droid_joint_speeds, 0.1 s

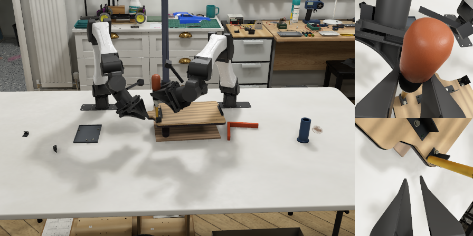R joints 17 9 108 38 62 47, 382 -91 106, 22 56 -80, 33 73 60, 16. L joints 26 37 66 70 27 102, 394 -52 213, -33 -83 -45, -94 35 5, 29. Camera 1876 -40 835, -90 5 -44, 5 100 0

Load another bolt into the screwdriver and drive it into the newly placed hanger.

[0.00, 0.00, 0.00, 0.00, 0.00, 0.00, 0.78, 0.00, 0.01, 0.00, 0.01, 0.00, 0.00, 0.74]
